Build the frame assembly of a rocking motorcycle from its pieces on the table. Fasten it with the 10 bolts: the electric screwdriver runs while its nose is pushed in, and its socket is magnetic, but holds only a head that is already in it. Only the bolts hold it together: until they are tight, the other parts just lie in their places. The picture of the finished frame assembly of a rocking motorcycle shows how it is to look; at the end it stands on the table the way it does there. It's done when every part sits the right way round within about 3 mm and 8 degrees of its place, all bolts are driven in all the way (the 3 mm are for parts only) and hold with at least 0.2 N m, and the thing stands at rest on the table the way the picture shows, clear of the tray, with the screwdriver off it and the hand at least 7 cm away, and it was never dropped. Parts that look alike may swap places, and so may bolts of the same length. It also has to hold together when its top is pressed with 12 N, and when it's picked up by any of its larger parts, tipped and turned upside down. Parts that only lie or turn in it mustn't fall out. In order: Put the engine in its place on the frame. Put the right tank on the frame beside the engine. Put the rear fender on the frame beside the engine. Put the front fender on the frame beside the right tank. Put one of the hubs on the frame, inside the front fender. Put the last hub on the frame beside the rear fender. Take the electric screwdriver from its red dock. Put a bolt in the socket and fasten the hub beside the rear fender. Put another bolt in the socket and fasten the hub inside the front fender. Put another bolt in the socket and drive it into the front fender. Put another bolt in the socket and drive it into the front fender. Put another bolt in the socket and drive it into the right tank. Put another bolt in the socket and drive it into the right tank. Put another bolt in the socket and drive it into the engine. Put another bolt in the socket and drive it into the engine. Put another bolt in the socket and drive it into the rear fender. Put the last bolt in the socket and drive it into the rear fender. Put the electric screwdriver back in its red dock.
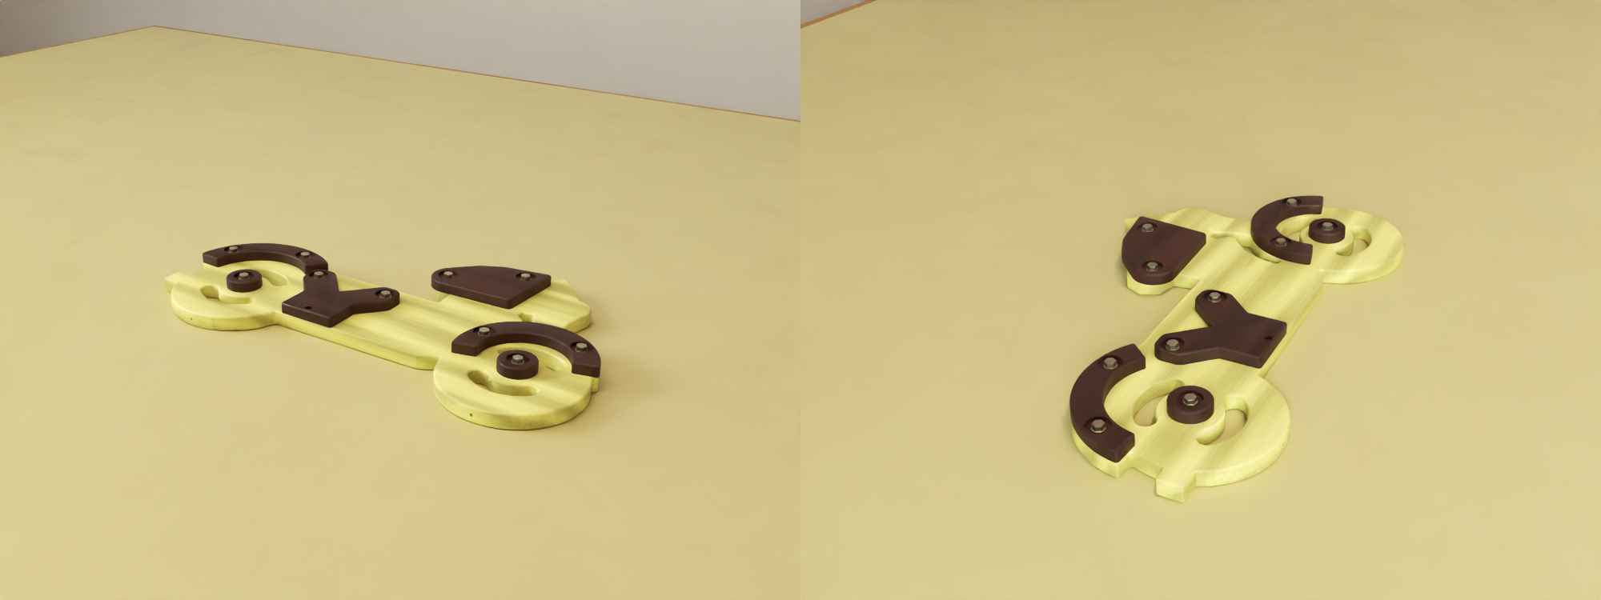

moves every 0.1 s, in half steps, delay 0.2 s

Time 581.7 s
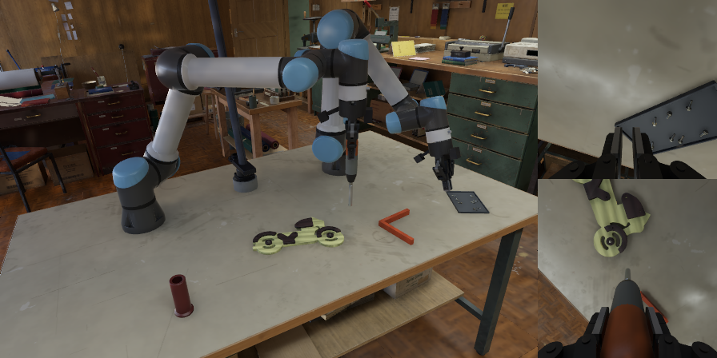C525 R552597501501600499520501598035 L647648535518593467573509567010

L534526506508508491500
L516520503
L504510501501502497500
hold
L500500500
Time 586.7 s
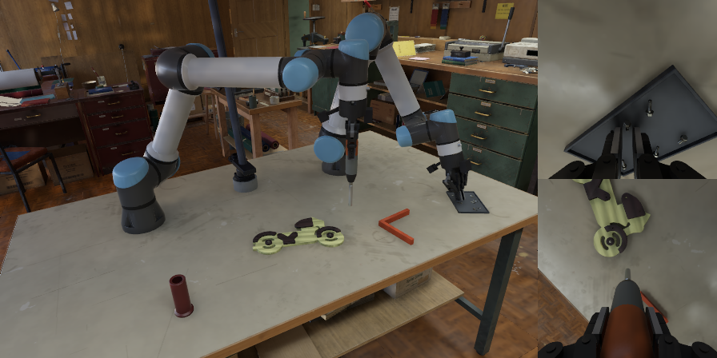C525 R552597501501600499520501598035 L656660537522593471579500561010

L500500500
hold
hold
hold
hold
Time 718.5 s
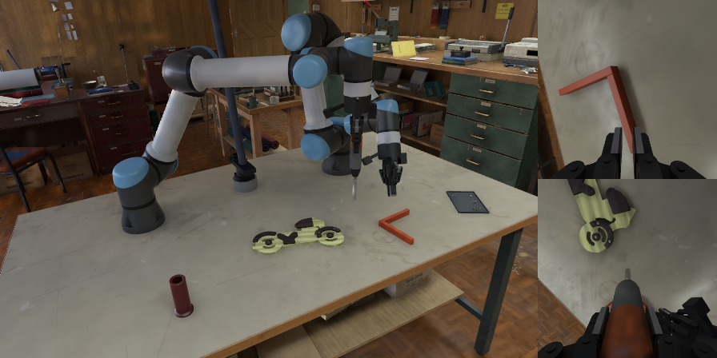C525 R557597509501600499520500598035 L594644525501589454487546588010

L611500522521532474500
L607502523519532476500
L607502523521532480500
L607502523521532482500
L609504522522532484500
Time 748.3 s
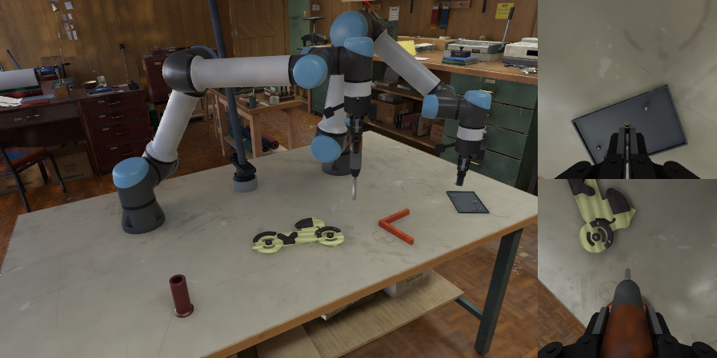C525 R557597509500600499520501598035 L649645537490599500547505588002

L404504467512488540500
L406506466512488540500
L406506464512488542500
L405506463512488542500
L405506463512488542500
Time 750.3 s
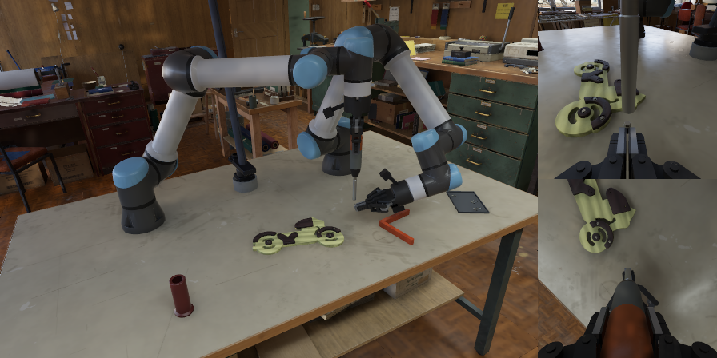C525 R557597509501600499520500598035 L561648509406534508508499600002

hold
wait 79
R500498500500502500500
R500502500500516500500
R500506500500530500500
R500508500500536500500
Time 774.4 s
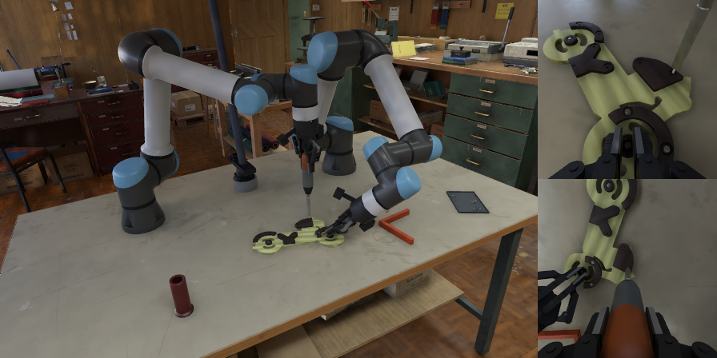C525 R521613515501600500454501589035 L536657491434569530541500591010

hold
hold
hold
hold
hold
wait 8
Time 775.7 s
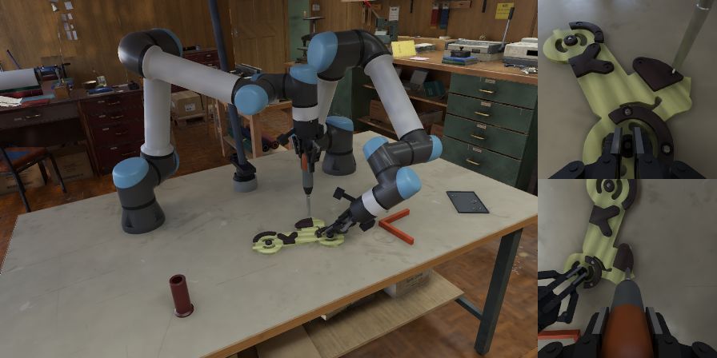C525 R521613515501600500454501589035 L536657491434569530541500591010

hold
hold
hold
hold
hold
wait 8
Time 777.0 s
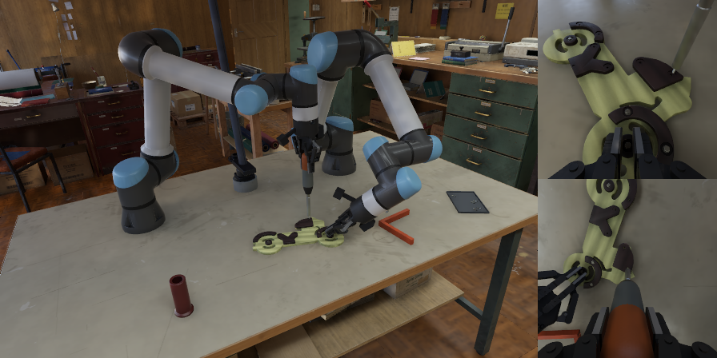C525 R521613515501600500454501589035 L536657491434569530541500591010

hold
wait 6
R497504499
R497508499
R500508500
R500506500
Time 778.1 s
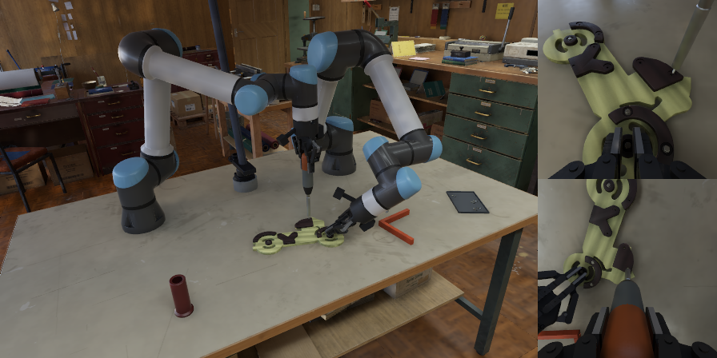C525 R521613515501600500454501589035 L536657491434569530541500591010

hold
hold
hold
hold
hold
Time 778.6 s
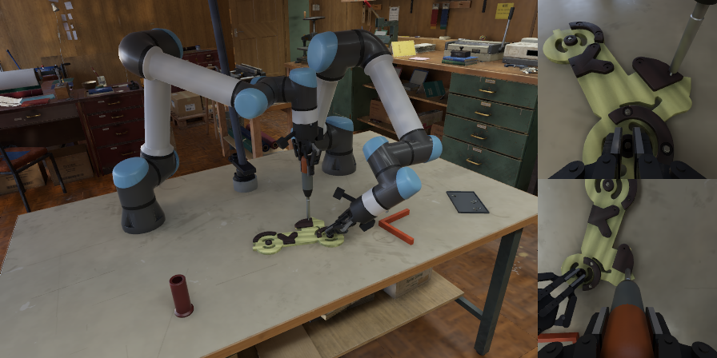C525 R520615515501600500454501589035 L536657491434569530541500591010

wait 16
R500500500
R500502500
R502504499
R502504499
hold
R501500502
hold
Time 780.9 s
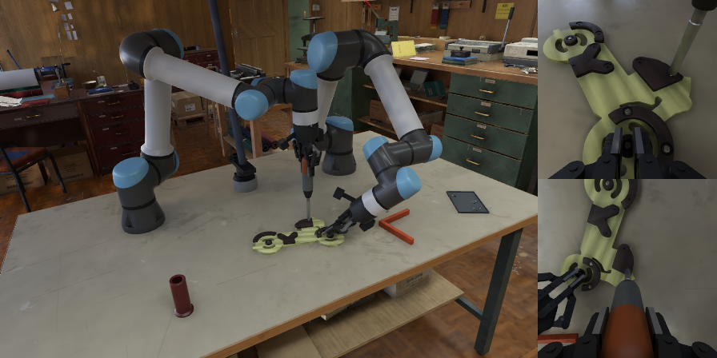C525 R521616515501600500454501589035 L536657491434569530541500591010

R498500501
hold
R497500499
R501502497
hold
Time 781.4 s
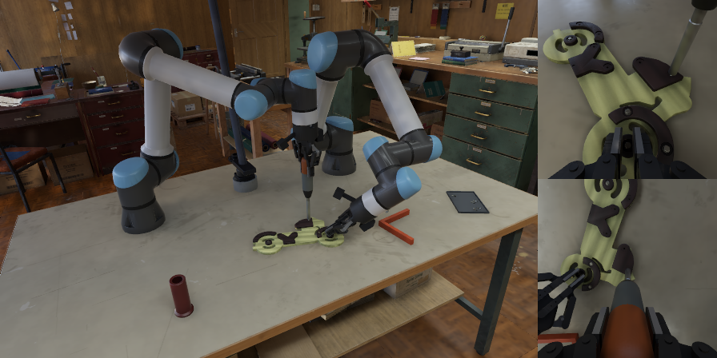C525 R520616515501600499454501589035 L536657491434569530541500591010

R502504499
R500506500
R500508500
R500508500
hold
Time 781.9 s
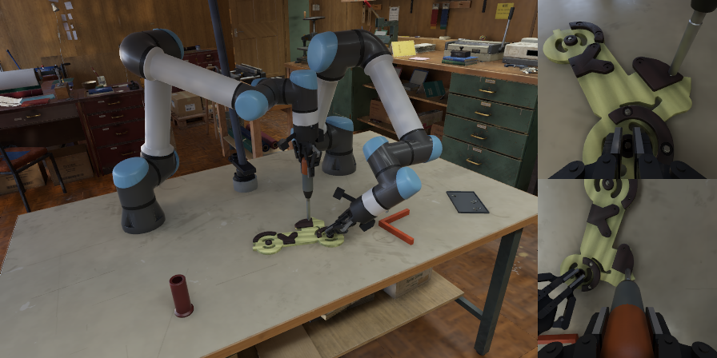C525 R521617515501600500454501589035 L536657491434569530541500591010

R498506501
hold
hold
R500506500
hold
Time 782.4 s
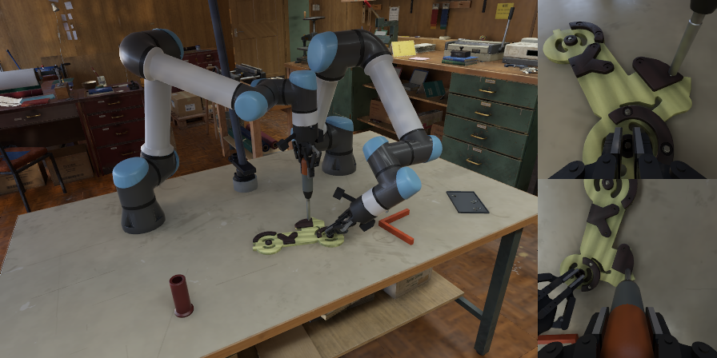C525 R521617515501600500454501589035 L536657491434569530541500591010

hold
R500506500
hold
hold
hold
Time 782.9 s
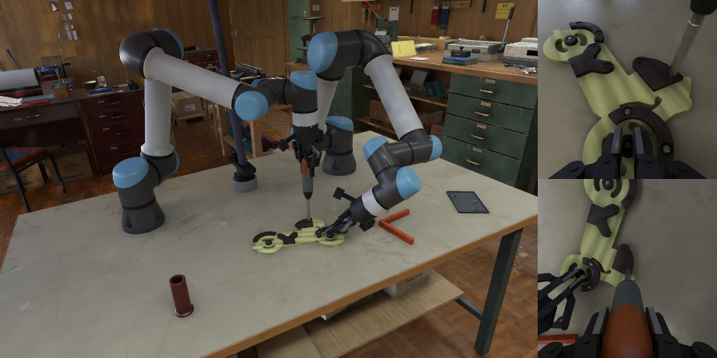C525 R521617515501600500454501589035 L536657491434569530541500591010

R500506500
hold
hold
hold
R498506501
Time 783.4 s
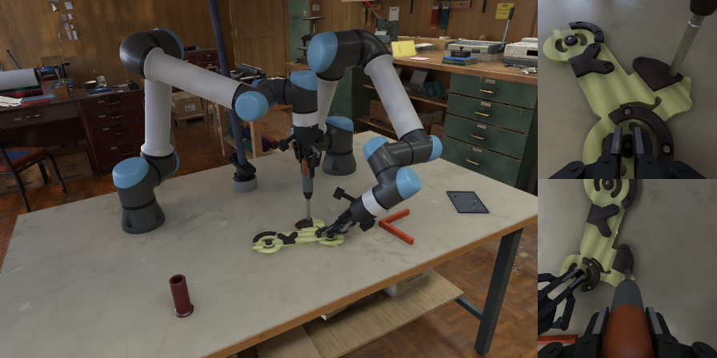C525 R521617515501600500454501589035 L536657491434569530541500591010

hold
hold
R500506500
hold
hold
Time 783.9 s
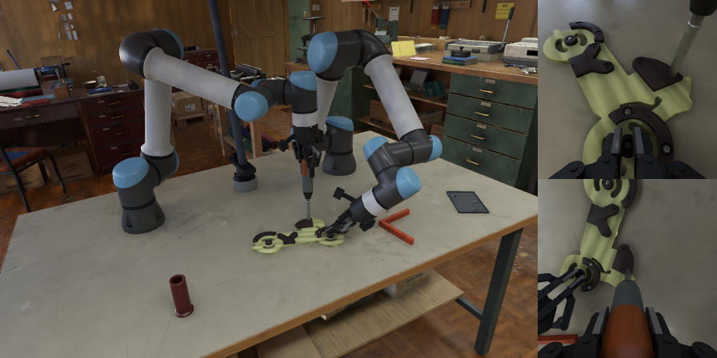C525 R521617515501600500454501589035 L536657491434569530541500591010

hold
hold
R500506500
hold
hold
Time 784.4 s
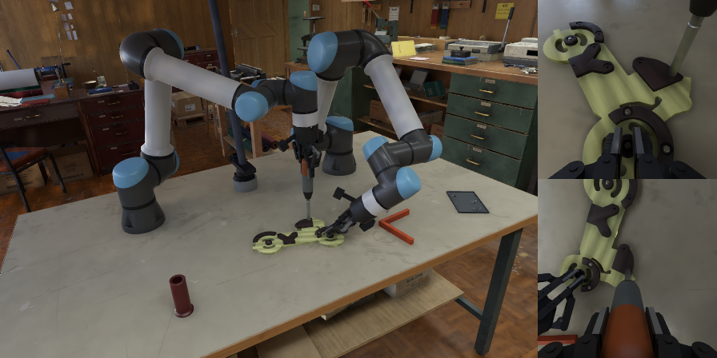C525 R521617515501600500454501589035 L536657491434569530541500591010

hold
R498506501
hold
hold
R500506500
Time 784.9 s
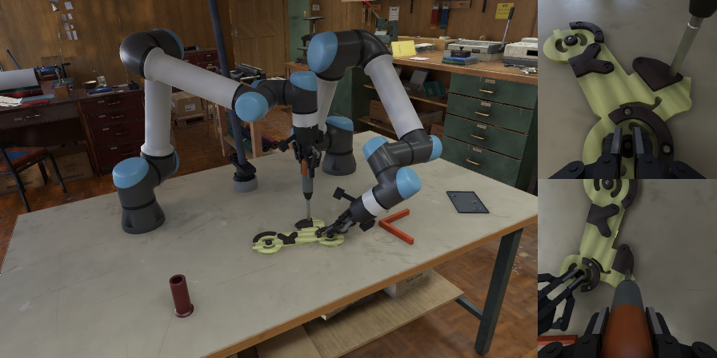C525 R521617515501600500454501589035 L536657491434569530541500591010

hold
hold
hold
hold
R498506501
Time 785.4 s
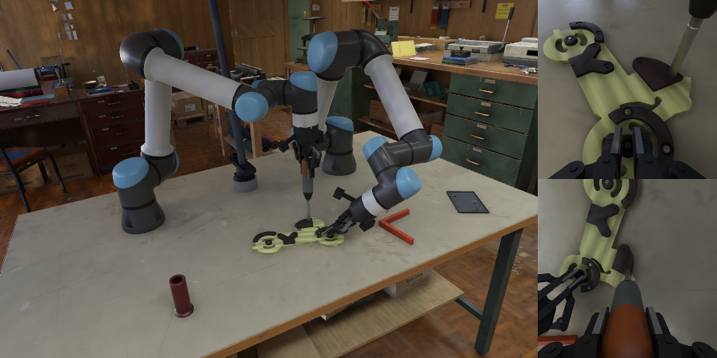C525 R521618515501600500454501589035 L536657491434569530541500591010

hold
R500506500
hold
hold
hold
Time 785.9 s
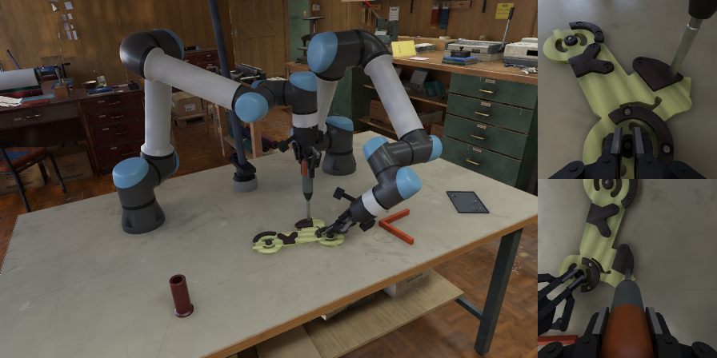C525 R521618515501600500453501588035 L536657491434569530541500591010

hold
hold
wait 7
R498500501
R498496501
hold
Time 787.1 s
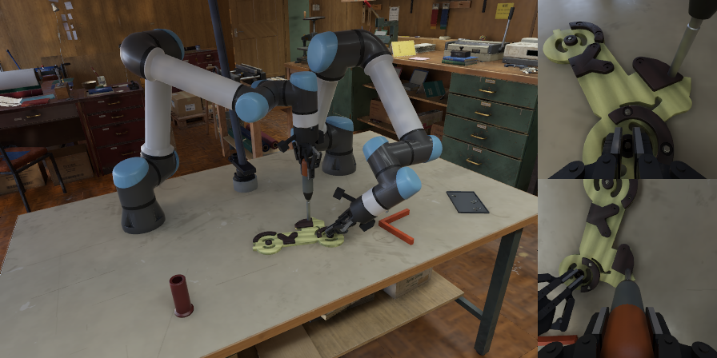C525 R521618515501600500454501589035 L536657491434569530541500591010

R500500500
hold
hold
hold
hold
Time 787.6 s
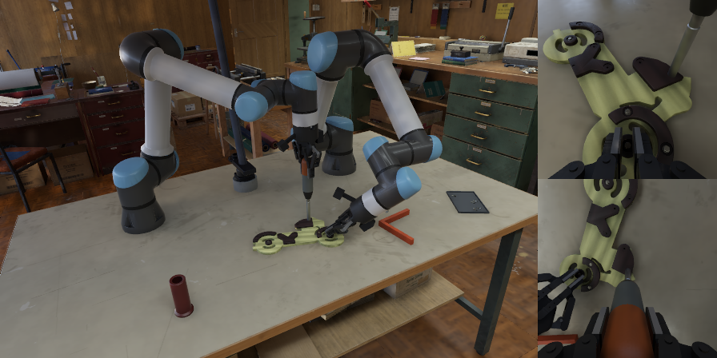C525 R521617515501600500454501589035 L536657491434569530541500591010

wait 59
L501510502
hold
R500498500 L501512502
R500490500
R500480500
R502468499500504500500
R507464502500512500500 L501508502
R522454507500530500500 L501494502
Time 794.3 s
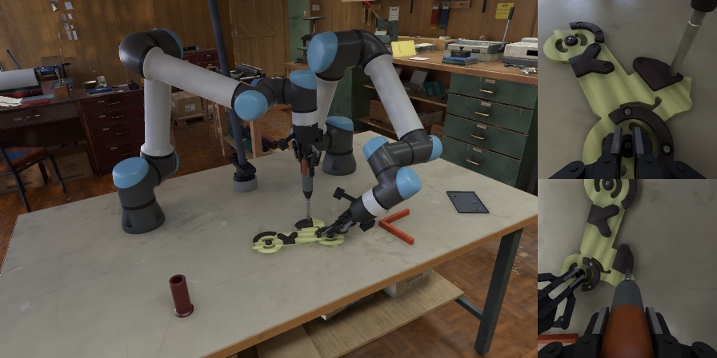C525 R520615515501600499454501589035 L536657491434569530541500591010

R539446514500548500500 L508474504503494495500
R553446518500560500500 L527450512508482493500
R560452520500562500500 L550442523511470490500
R554464517502554499500 L568454534515462489500
R545472514502540499500 L581472538519458487500
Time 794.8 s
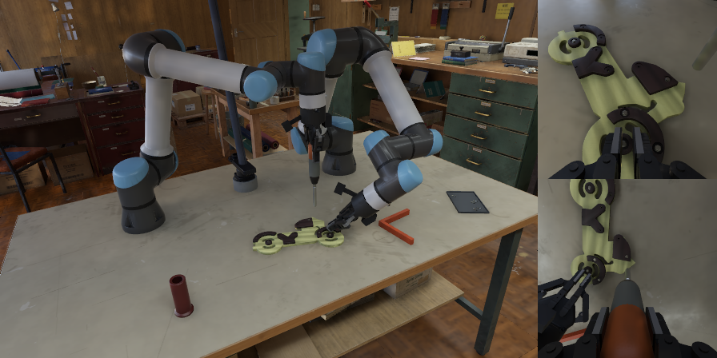C525 R530602518500600499492501600035 L540650493434570526533495594010

R533480510500526500500 L588484542521454487500
R521488506500514500500 L588492542522452484500
R510494503 L588498542524450483500
L584500541524448483500
R500496500499500498500 L586502541523446482500
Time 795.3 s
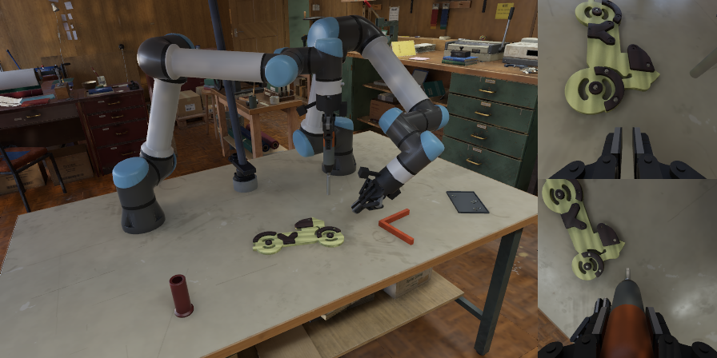C525 R539597521500600499520501598035 L562644504436576511489476597010

R500498500 L586502541525446481500
L584502541525446481500
L584502541525444481500
L585502539525444481500
L588502540525444481500
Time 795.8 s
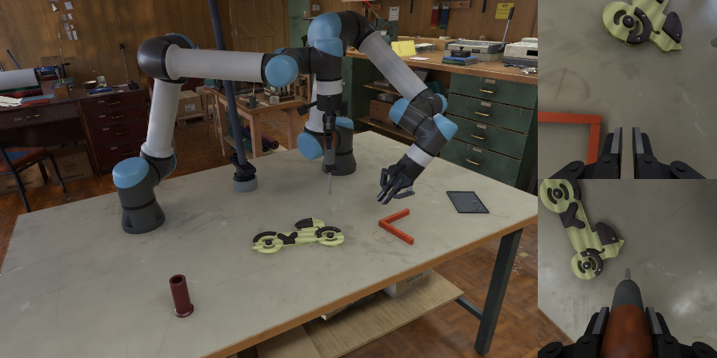C525 R539597521501600499520501598035 L585644515446584498440463571010

L588502540525444481500
L586504541525444481500
L586504541527446480500
L588502540525446481500
L588502542525446481500
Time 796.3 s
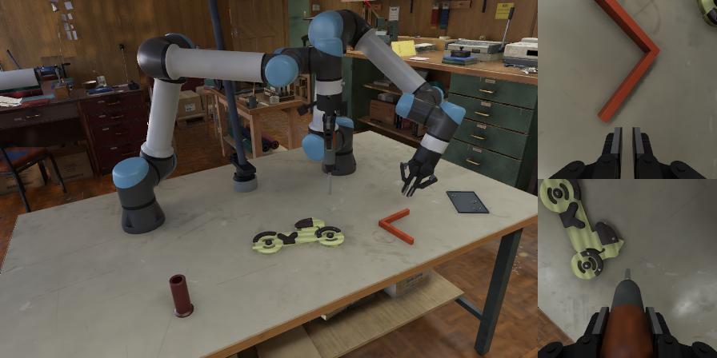C525 R539597521501600499520501598035 L609645526463593494409465521010

L587504544525448481500
L586506543523450482500
L588506542521452482500
L590508541522454484500
L586514541520458485500
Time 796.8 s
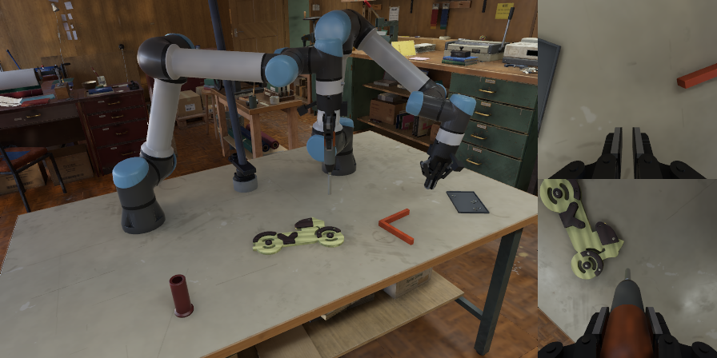C525 R539597521501600499520501598035 L632646537480598501407481468010

L576522538517466488500
L558528529513474489500
L537528517508484493500
L518522509505490496500
L507514502503496497500
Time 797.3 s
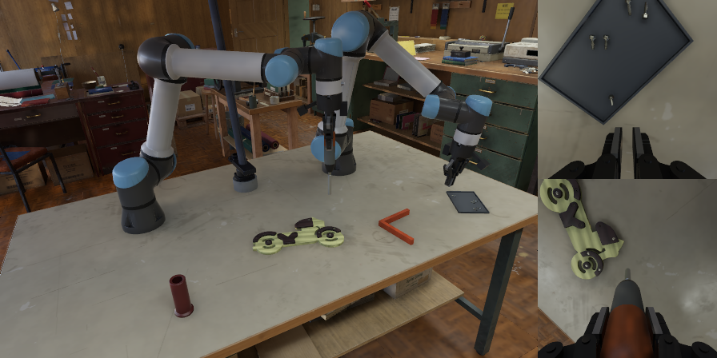C525 R539597521501600499520501598035 L652651547489599511422498438010

hold
hold
hold
hold
hold
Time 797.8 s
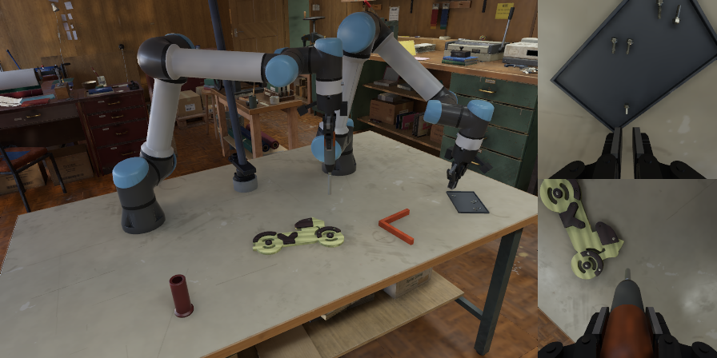C525 R539597521501600499520501598035 L653653547490599512423500436010

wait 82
L500500500500500500496
L500506500
L502514499
L503522501
L501524502500502500500
L500522500
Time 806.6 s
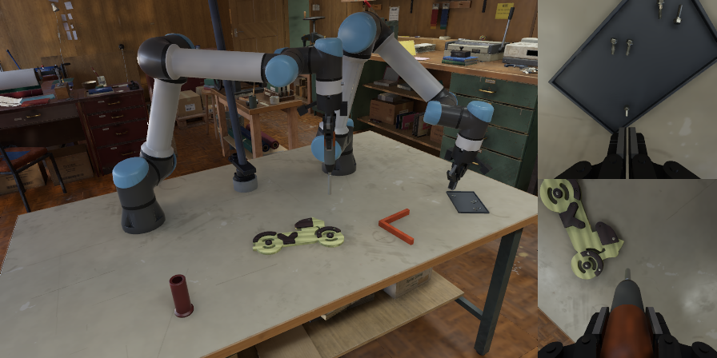C525 R539597521501600499520501598035 L653655547490599512423500436002

L500514500
L503506497
L506502494
L506500492
L506500492
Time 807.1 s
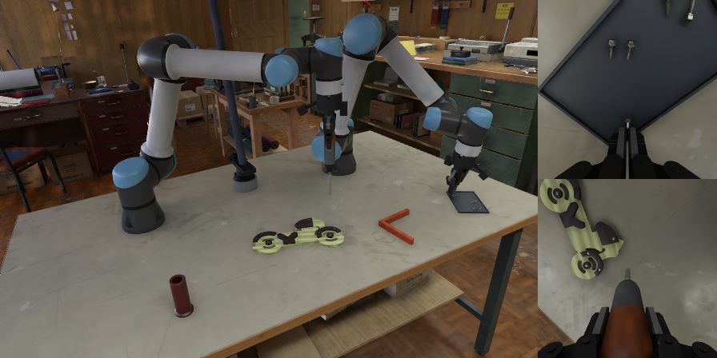C525 R539597521501600499520501598035 L654659547490599512423500437002

L508500491
L508502491
L508500491
L508498491
L506502492
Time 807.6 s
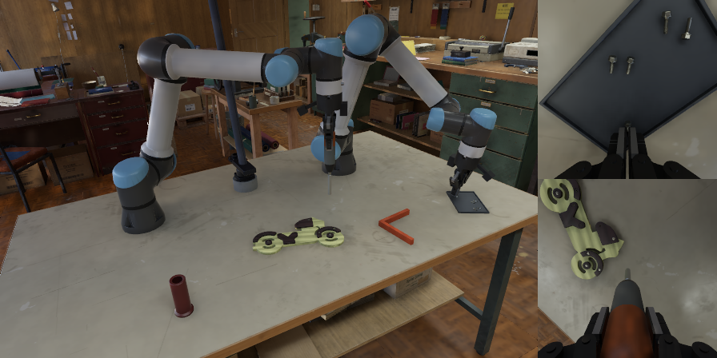C525 R539597521501600499520501598035 L655659545490599512423500437002

L506502492
L499498503
hold
L499500503
hold
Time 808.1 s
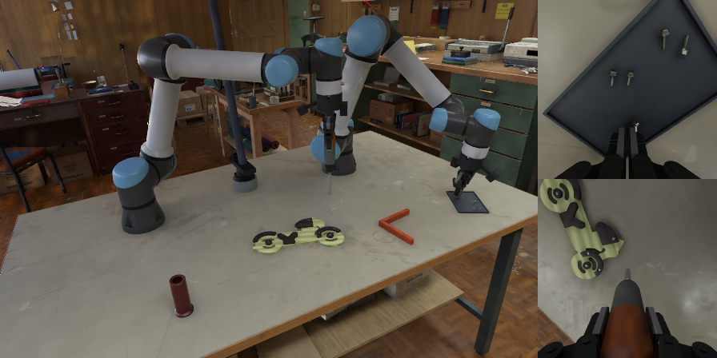C525 R539597521501600499520501598035 L657659544490599512423500437002

L500500500
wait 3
L503496495
L507490489500500500508
L507484489
L501478497
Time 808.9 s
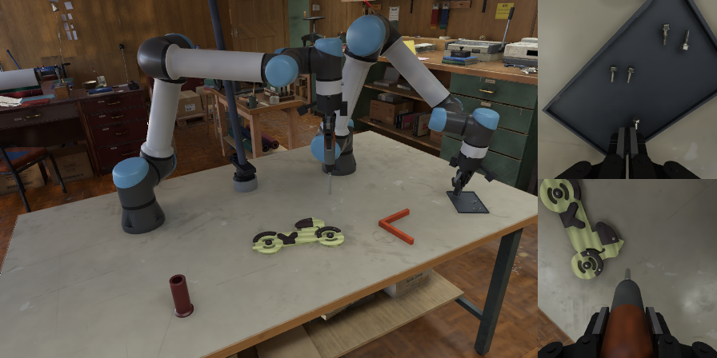C525 R539597521501600499520501598035 L657659543490599512423500437002

L495478504
L496484506
hold
L501498502
hold
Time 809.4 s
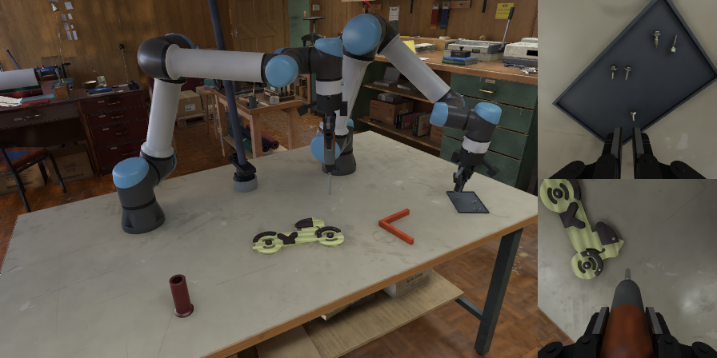C525 R539597521501600499520501598035 L657654543490599512423500437010

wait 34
L497502499503498501500
L495506497506496504500
L495508497509494508500
L497510497509494508500
L496510495509494508500
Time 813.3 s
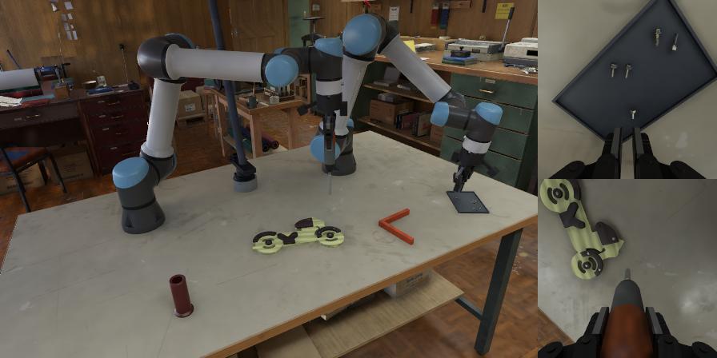C525 R539597521501600499520501598035 L656654543488598514424500435010

L494510496509494508500
L497510497506496506500
L499510498
L500510500501500502500
L500512500
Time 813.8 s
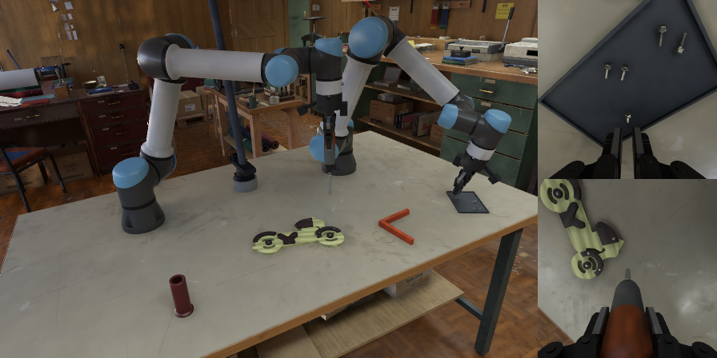C525 R539597521501600499520501598035 L655657542481596521427501432010

L500510500
L500506500
L500504500
L500504500
L500504500
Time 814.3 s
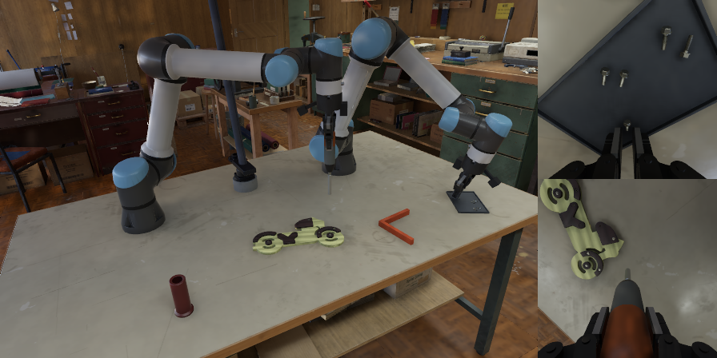C525 R539597521501600499520501598035 L655660542480596521427500432010

L500504500
L500500500
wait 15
L500500500500500500495
L500500500500500500495
L500500500500500500495
hold
hold
